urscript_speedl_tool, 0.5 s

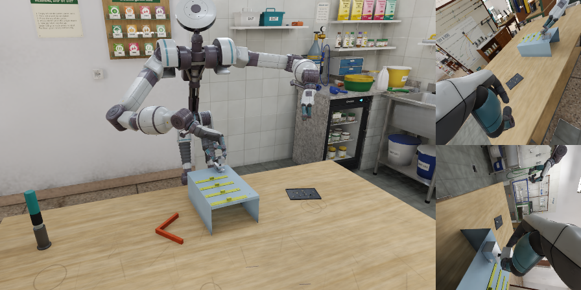R 0 551 1244, 32 68 -66, 93 -7 37, 14, tips 22 33 153, 23 79 155, 9 56 78. L 476 477 1571, 0 100 0, 18 0 98, 1, tips 24 -43 133, 27 -74 135, 9 -54 92. Base. Camera 752, 0 37 93, 100 1 0

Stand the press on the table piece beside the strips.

speedl(in_tool([0.007, -0.001, 0.006, 0.00, 0.00, 0.00]), a=5) # right
rq_move(255) # right
set_thumb([0.000, 0.000, 0.000]) # right
set_index([0.000, 0.000, 0.000]) # right
set_middle([0.000, 0.000, 0.000]) # right
speedl(in_tool([0.000, 0.000, 0.000, 0.00, 0.00, 0.00]), a=5) # left
rq_move(253) # left
set_thumb([0.000, 0.000, 0.000]) # left
set_index([0.000, 0.000, 0.000]) # left
set_middle([0.000, 0.000, 0.000]) # left
set_base([0.000, 0.000, 0.000])
